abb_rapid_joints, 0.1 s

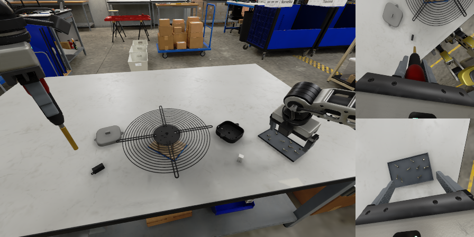R joints 82 59 -94 95 -120 84 101, 500 -389 831, 21 -37 -91, -86 -50 1, 108. L joints 134 58 -114 109 -65 96 -2, 386 266 1046, 0 0 -100, -76 -65 0, 35. Torso joints 345. Base. Head 0 40. Camera 125 0 1228, 77 0 -64, 0 -100 0
T_ROB_R: MoveAbsJ [81.8,58.9,-93.6,95.5,-120.3,83.9,100.5], vmax, fine, tool0;
T_ROB_R: g_MoveTo 107.6;
T_ROB_L: MoveAbsJ [134.2,57.8,-114.3,109.1,-64.5,96.2,-1.9], vmax, fine, tool0;
T_ROB_L: g_MoveTo 34.6;
Set_torso [345.3];
Set_base [0.0,0.0,0.0];
Set_head [0.0,40.0];

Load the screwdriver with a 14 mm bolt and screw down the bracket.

T_ROB_R: MoveAbsJ [82.0,59.0,-93.7,94.8,-119.1,83.2,95.2], vmax, fine, tool0;
T_ROB_L: MoveAbsJ [133.6,55.8,-113.6,109.2,-63.8,95.2,-0.1], vmax, fine, tool0;
T_ROB_L: g_MoveTo 24.7;
Set_base [0.0,-0.1,0.0];
Set_head [-0.1,40.0];
